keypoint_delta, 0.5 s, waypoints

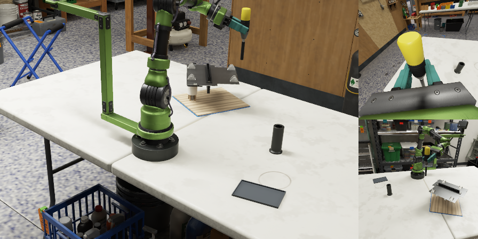R 269 485 1863, 90 40 -18, -19 0 -98, 35. Camera 1618, 1 43 90, 100 -3 0

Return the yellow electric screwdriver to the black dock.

R578485359484500413459500444
